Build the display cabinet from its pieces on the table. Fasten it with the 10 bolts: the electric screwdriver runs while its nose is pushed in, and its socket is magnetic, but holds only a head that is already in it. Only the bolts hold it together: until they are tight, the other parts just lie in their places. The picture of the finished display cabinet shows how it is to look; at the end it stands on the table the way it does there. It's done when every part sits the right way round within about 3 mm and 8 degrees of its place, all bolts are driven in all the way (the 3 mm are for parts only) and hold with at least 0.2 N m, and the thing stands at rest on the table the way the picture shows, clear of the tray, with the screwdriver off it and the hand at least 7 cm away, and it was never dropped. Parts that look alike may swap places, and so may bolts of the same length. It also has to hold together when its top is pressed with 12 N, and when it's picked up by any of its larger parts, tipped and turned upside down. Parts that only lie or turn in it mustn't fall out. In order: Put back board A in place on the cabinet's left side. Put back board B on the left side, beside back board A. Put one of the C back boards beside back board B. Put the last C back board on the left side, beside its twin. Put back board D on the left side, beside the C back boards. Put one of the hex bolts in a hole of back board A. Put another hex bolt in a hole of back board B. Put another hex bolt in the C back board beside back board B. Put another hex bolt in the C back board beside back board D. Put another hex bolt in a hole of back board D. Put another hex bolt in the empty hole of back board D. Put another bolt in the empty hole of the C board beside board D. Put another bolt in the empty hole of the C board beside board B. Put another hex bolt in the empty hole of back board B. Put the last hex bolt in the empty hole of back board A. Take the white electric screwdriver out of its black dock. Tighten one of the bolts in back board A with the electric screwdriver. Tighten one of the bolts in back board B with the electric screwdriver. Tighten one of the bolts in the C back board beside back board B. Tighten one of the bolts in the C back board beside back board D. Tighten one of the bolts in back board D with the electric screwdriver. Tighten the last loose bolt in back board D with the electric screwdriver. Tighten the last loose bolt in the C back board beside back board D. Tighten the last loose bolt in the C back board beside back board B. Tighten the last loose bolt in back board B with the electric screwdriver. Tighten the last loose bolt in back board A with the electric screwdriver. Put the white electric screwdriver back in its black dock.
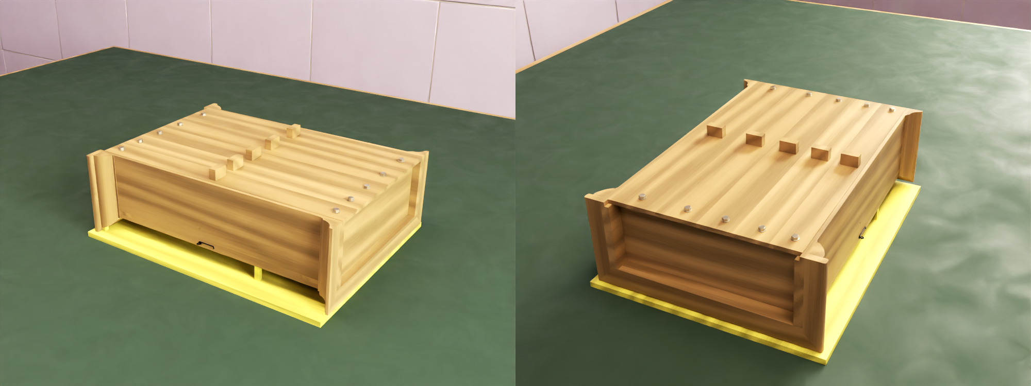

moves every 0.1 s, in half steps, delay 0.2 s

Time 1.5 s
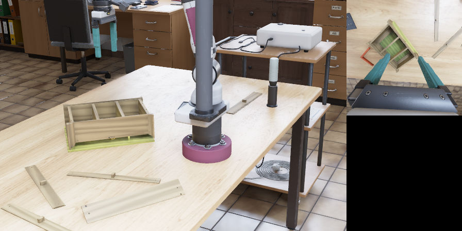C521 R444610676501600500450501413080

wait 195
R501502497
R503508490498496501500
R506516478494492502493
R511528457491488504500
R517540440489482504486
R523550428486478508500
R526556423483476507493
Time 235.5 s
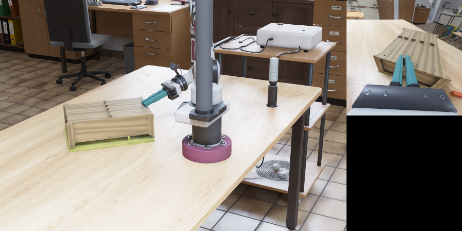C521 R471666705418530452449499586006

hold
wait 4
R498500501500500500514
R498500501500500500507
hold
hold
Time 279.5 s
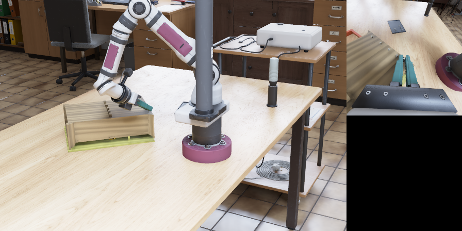C521 R479665691553555564578499437006

R502502499507500495500
R502502499506500493500
R500502500506500493500
R500502500508502493500
R500502500508500493500
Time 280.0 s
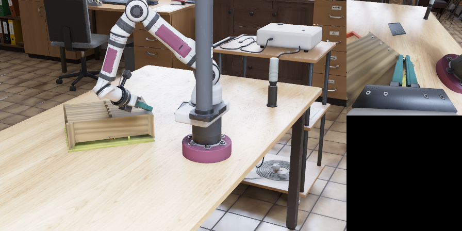C521 R479666691555550567578498438006

R500502500507500495500
R500502500507500495500
R500502500507500495500
R500500500507500495500
R500500500506500493500
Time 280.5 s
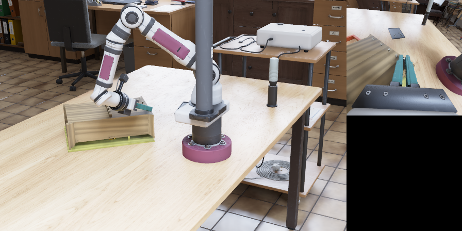C521 R479666690558542570578498437006

R500500500506500493500
R499500498507500495500
R499500498507500495500
R500500500505500496500
hold
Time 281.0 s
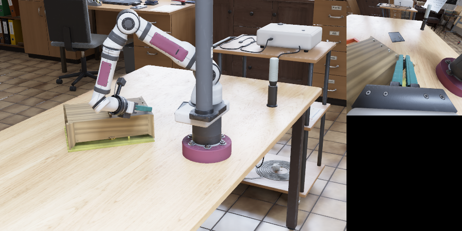C521 R479665690560535572578498437006

hold
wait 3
R500500500500500500515
R500500500500500500507
hold
hold
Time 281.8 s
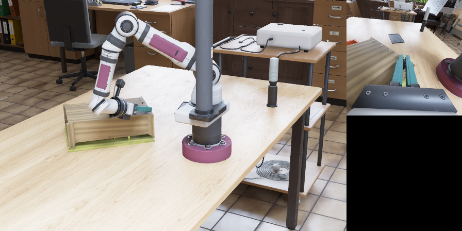C521 R479666690560532573578498437007

hold
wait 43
R501494502
R501486504498500501500
R510480515495504504500
R520478529490506508500
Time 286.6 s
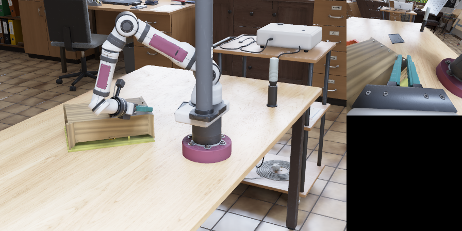C521 R479665690560532573578498437013

R528484545484510515500
R535494555480512521504
R538508563477514524500
R540522564477514524500
R541528566478514526500
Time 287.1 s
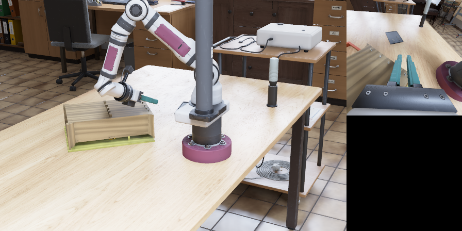C521 R485661699561547564573498432013

R541528566478514526500
R542528567479514528500
R543528571481512527500
R543528571481512529500
R543528571481514529500
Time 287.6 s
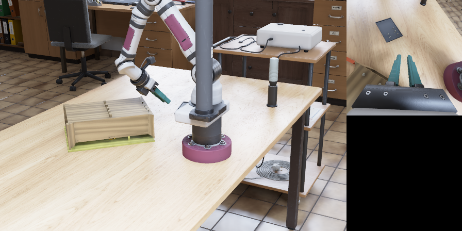C521 R496668717554572543563498423017

R543528571483514528500
R544528573486512529500
R546530574486512531500
R546530572486514531500
R546528572486514531500
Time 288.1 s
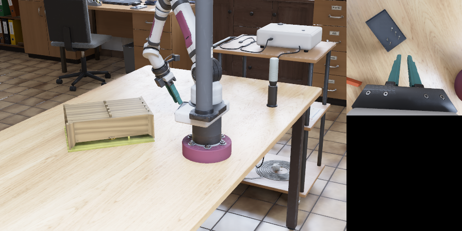C521 R507676735537590521553498415017

R546528572488514530500
R542528569490512530500
R538526564491512527500
R531520550493510520500
R519514533497506514500
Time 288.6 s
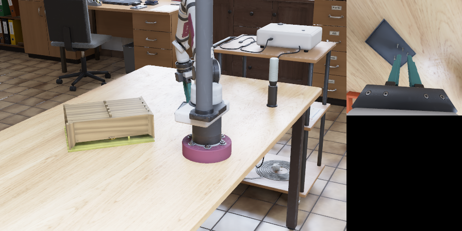C521 R519684754511599505542499409017

R509506518
hold
hold
hold
hold
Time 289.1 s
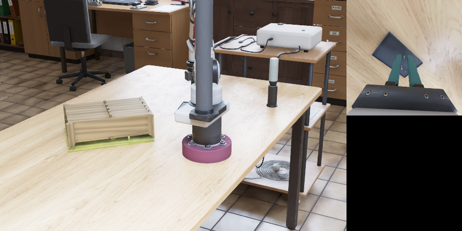C521 R524687761501600500537500407017

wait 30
R500502500500500500493
R500504500
R502508499498502501500
R502510499498504501500
R500512500500504500500
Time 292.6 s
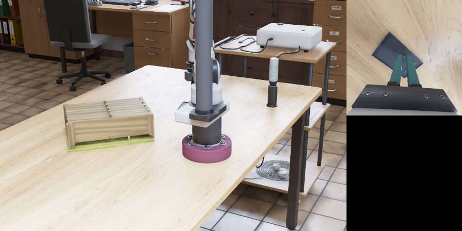C521 R523688761501600501537500407010

R500514500
R499516498500502500500
R499516498
R500514500500502500500
R502510499
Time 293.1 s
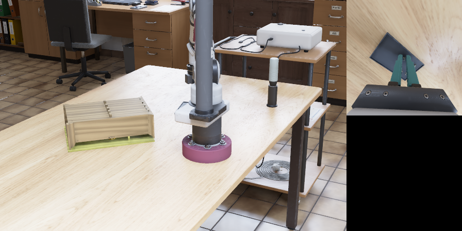C521 R524691761501600500535500406010

R500506500
hold
R500502500
R500502500500500500490
hold
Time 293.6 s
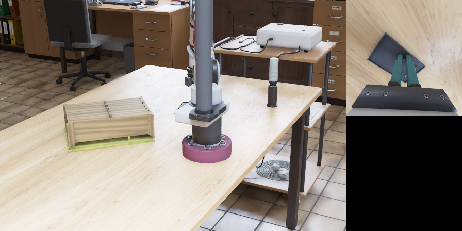C521 R524693761501600500534500406010

hold
hold
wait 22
R499498498
R499494498
R493486494502498499500
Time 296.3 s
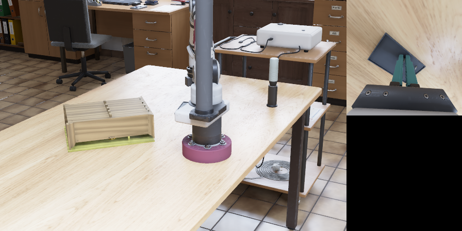C521 R524693761500600500534500406006

R481474484502494495500
R464464469503490490500
R449460451504486488500
R436460441506482487500
R429460435505482485500
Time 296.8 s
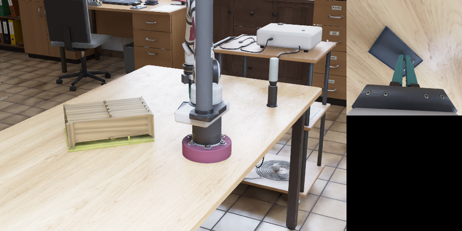C521 R520688757504600502538501407006

R428458436507482484500
R428458438507480484500
R430460437508480486500
R430460437508480486500
R430458437508482486500
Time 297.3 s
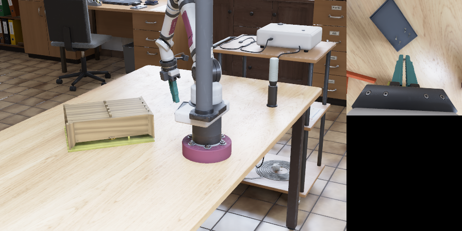C521 R500676740519597514555501416006

R429458435508482486500
R428460436510480487500
R426462432510480487500
R424468431510480487500
R422476434512480487500
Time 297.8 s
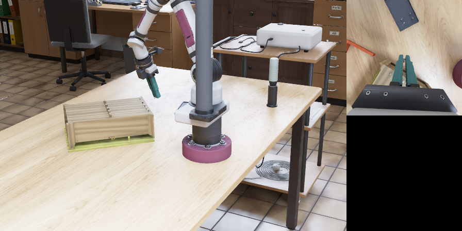C521 R483665725527593527568502427006

R422486434513480489500
R424492431513480489500
R424496431513478490500
R425498430515478490500
R425498430515478490500
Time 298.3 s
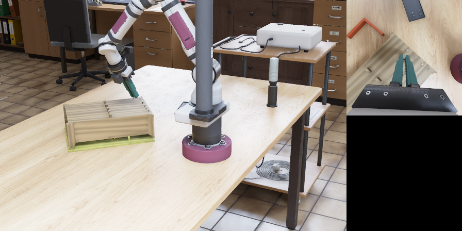C521 R463659707531584544580501441006

R424500431516478492500
R421502430516478492500
R419502431519478493500
R419504431519478493500
R419508431517478493500
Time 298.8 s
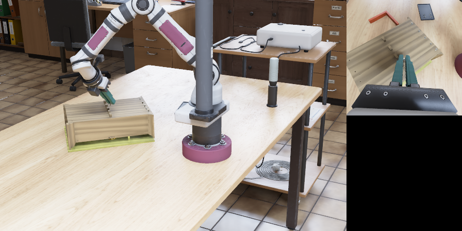C521 R443658689528573562591501458006

R422512434517478495500
R426512439518478497500
R441512448514482499500
R460510464510488498500
R477508481506492498500
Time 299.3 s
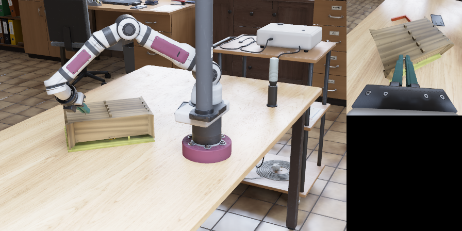C521 R421660670517559579597502478006

R490504491
hold
hold
hold
hold
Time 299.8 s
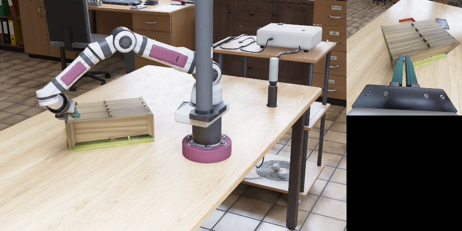C521 R417661666514556582598501482006

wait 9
R498500505
R491500516
R484502526
R479506530
R481510527
R485514523
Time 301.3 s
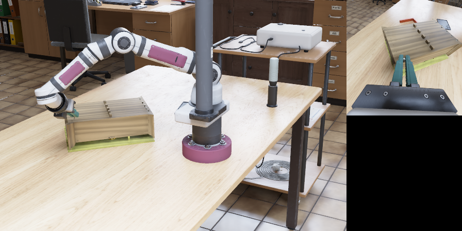C521 R415662670514556582598501482006

R489512515
R493510509500498500500
R497510503
R501508502
R501504502
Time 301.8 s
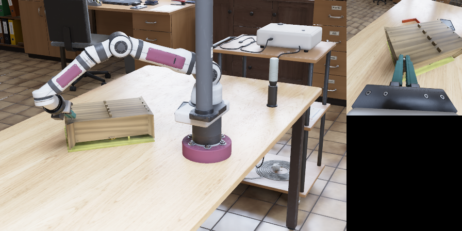C521 R412665674514556582598501483006

R501504504
hold
R501500502502500499500
R501500502504500500500
R501500502508500499500
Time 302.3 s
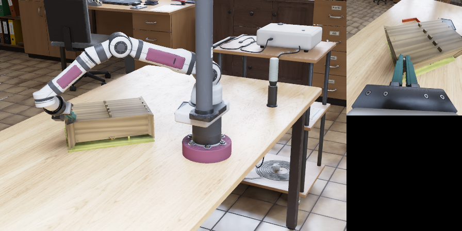C521 R412666675514556582598501483006

R500500500510500498500
R500502500510500498500
R502502499510500498500
R502500499512500497500
R502500499512500497500
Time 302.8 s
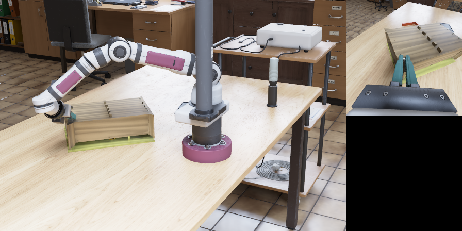C521 R412666675514549586599501483006

R500500500510500498500
R500500500510500498500
R500500500510500498500
R500502500510500498500
R500502500510500498500
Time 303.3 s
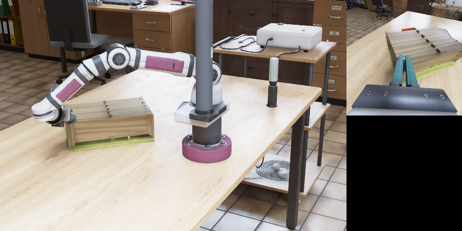C521 R412666674515540590599502483006

R500500500510500498500
R500500500510500498500
R502500499510500498500
R500502500510500498500
R500502500508500499500
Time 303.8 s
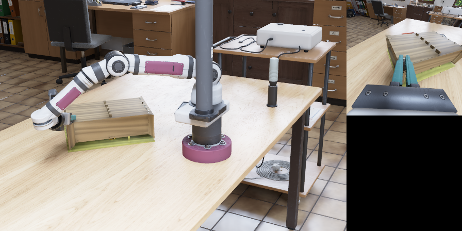C521 R412666674516531594599502483006

hold
hold
hold
hold
hold
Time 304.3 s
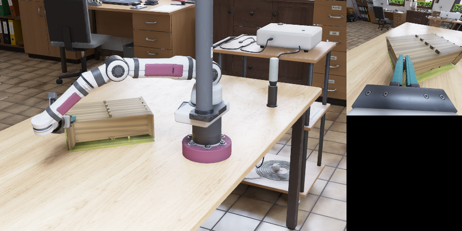C521 R412666674516527595599502483006

R500500500500500500515
R500500500500500500507
hold
hold
hold
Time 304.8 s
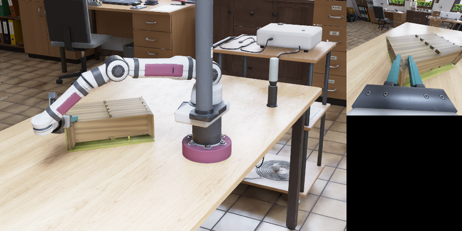C521 R412666674516527595599502483021

hold
hold
hold
hold
hold
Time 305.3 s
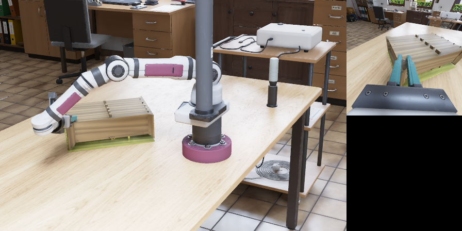C521 R412666674516527595599502483013

hold
hold
hold
hold
hold
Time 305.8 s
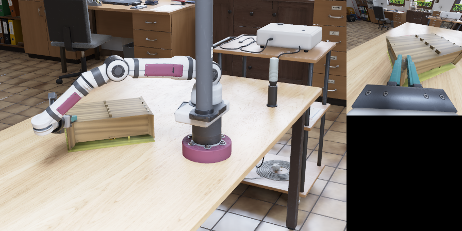C521 R412666674516527595599502483013

hold
hold
hold
hold
hold
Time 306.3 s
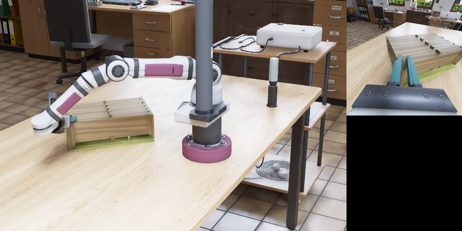C521 R412666674516527595599502483013

hold
hold
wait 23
R501498502
R503492503
R507484506497502499500
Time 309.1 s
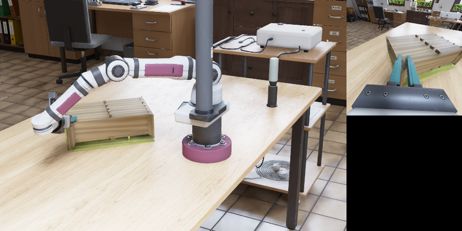C521 R412666674516527595599502483013

R519478516493506498500
R537474528487510501500
R559478541481516501500
R574484552477522502504
R581490558474524504500
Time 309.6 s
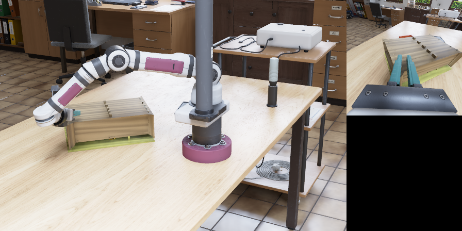C521 R416662677519532593598501480013

R584494560472524505500
R584498560472524505500
R581498558474524506500
R579500559474524506500
R579502559473524508500
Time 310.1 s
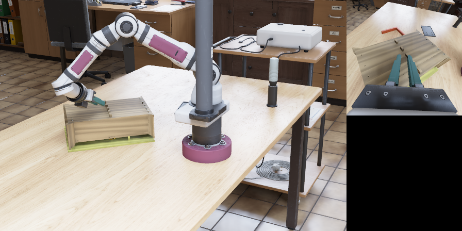C521 R437659693534553578592497462017

R579502559474524510503
R577502558476522510500
R578504555476522510500
R578506555477522511500
R578508557479522513496
